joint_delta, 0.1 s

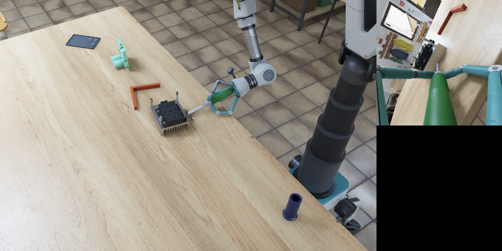R joints 27 59 -116 93 -58 -83 -29, 390 -368 28, 94 -18 -30, -29 7 -95, 21, tips 0 -17 165, 14 9 165, -15 9 165. Torso joints 485. Base. Camera 1102 589 1141, -39 -58 -72, -84 54 1

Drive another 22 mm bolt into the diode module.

R499508497516497496495485t500516491i481487487m521488484 B500500500
